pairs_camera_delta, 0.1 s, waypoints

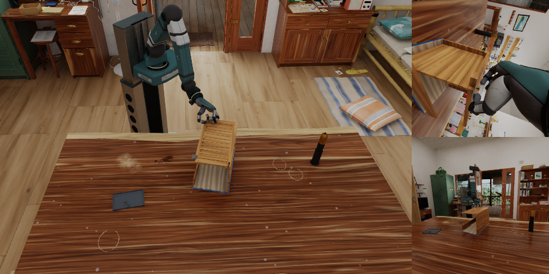R 9 -66 1626, -7 96 -28, 99 4 -11, 18, tips 18 24 105, 17 69 108, 7 43 74. Base. Camera 1282, 1 -73 -69

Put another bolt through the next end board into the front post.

position x=-5 y=-11 z=-17 rotation rx=-0.2 ry=+0.2 rz=+0.0 grip=-1 thumb thumb_x=+0 thumb_y=+1 thumb_z=+1 index index_x=+0 index_y=+0 index_z=+0 middle middle_x=+0 middle_y=+0 middle_z=+0 | base forward=+0 left=+0 turn_left=+0.0
